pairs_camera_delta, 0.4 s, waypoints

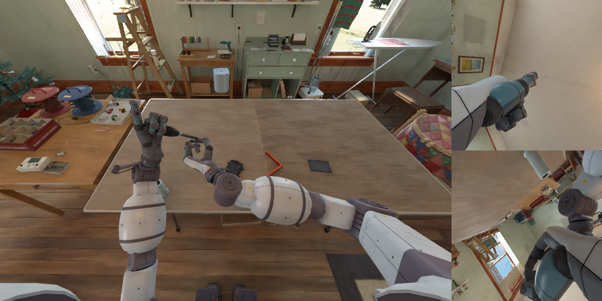R -111 -52 610, -5 -92 39, -96 16 25, 0, tips 25 51 132, 28 67 134, 9 54 83. L -181 -81 425, 64 -23 -73, 4 96 -26, 0, tips 87 -116 98, 31 -47 93, 7 -45 86. Base. Head 0 50. Camera 1492, 0 -64 -77

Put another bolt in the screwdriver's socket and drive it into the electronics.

R: position x=-3 y=+2 z=-2 grip=+1 thumb thumb_x=-1 thumb_y=+2 thumb_z=-1 index index_x=+1 index_y=-2 index_z=-1 middle middle_x=+0 middle_y=+0 middle_z=+0 | L: position x=+1 y=+0 z=+0 rotation rx=+0.2 ry=+0.1 rz=+0.1 thumb thumb_x=-4 thumb_y=-2 thumb_z=+0 index index_x=+1 index_y=+0 index_z=-5 middle middle_x=+0 middle_y=-2 middle_z=-4 | base forward=+0 left=+0 turn_left=+0.0 | head pan=+0.1 tilt=+0.1
